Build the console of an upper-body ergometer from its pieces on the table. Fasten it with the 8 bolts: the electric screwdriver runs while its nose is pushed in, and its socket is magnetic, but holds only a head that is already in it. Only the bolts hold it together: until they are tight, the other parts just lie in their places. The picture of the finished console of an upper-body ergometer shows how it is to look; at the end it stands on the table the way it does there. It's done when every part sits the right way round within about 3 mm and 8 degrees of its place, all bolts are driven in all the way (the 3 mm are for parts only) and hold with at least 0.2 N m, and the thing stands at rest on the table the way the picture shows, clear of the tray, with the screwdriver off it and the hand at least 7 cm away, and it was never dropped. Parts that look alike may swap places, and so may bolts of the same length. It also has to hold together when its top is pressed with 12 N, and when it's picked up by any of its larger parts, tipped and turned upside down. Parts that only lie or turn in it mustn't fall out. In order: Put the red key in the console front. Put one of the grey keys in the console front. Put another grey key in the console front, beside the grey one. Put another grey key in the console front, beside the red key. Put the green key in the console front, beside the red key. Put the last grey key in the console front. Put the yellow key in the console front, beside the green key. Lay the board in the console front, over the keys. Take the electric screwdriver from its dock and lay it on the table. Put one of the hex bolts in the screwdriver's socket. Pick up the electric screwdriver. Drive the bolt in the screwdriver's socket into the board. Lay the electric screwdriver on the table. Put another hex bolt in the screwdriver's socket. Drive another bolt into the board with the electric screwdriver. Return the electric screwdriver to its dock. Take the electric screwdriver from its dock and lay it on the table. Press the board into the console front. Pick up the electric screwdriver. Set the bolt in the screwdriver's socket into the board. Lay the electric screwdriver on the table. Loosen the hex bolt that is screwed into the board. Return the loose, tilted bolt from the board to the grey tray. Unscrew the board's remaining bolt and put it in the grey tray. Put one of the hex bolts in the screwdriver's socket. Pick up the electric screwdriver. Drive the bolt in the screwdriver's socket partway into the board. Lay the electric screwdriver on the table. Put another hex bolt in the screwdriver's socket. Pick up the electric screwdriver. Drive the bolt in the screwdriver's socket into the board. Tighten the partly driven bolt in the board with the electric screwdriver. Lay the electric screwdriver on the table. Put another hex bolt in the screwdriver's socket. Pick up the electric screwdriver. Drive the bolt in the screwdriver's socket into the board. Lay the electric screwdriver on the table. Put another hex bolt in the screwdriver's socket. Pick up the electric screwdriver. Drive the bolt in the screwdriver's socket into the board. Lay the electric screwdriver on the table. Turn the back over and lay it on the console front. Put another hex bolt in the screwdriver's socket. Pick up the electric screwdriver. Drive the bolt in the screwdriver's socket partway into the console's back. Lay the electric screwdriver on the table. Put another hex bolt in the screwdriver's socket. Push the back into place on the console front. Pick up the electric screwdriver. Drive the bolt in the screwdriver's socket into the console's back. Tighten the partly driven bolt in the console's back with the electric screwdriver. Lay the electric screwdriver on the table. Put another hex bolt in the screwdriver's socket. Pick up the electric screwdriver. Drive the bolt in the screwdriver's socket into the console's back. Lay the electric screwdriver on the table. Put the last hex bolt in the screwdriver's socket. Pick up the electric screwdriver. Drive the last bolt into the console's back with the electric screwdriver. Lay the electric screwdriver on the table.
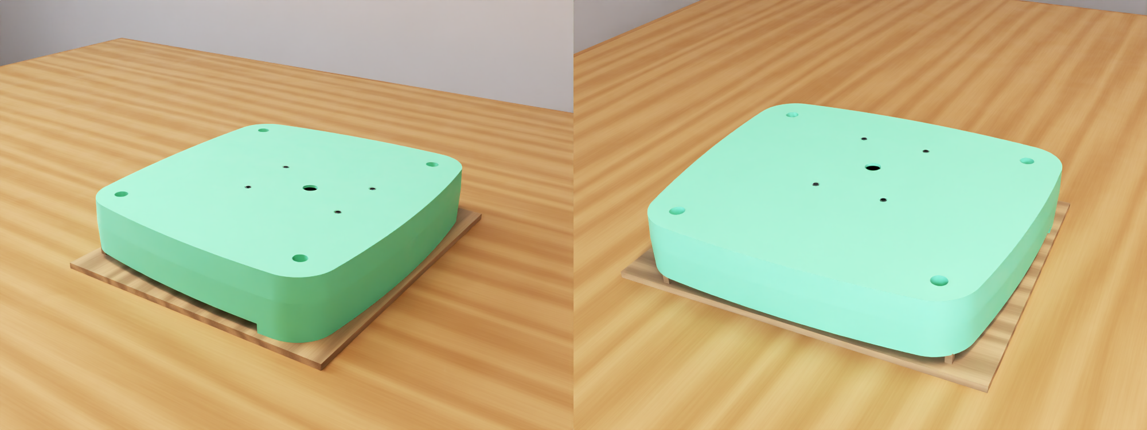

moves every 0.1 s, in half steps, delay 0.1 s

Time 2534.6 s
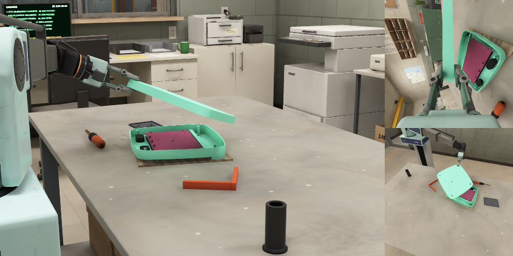C513 R458559629585538538466593483022e409536583

R500496500502500495500
hold
hold
hold
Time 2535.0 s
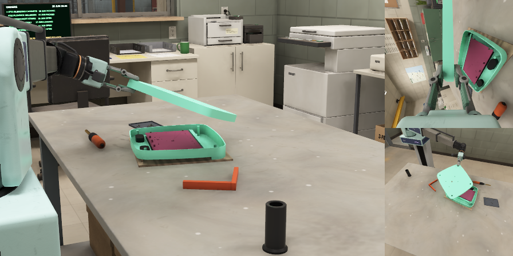C513 R458558629585536538468593484022e409536583

R496514506503494492500
R489542521506484483500
R483572533512474476500
R478590537513470473500
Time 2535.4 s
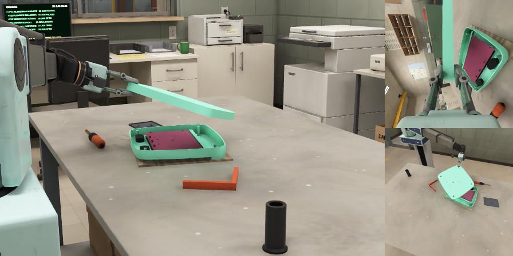C513 R457562631585531544474595485022e409540582

R477596535514468475500
R480598531515468477500
R485594527515470479500
R489586521514474482500
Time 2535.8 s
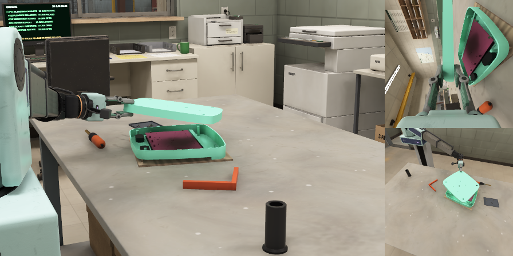C513 R454578637577514562490599490022e409563579

R491572516513478484500
R492560512510482487500
R495546508507486491500
R496530506
